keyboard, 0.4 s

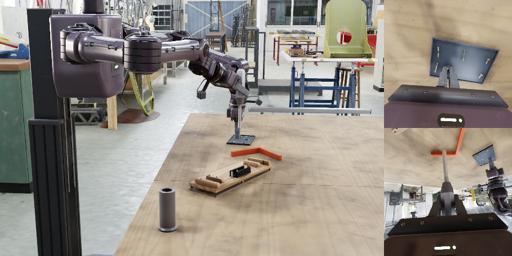R 171 256 1669, 70 54 48, -57 1 82, 29. L 190 490 2004, 0 100 0, -19 0 -98, 4. Base. Camera 1265, 0 22 97, 100 0 0

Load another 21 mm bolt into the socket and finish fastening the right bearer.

R> x29 L> x4
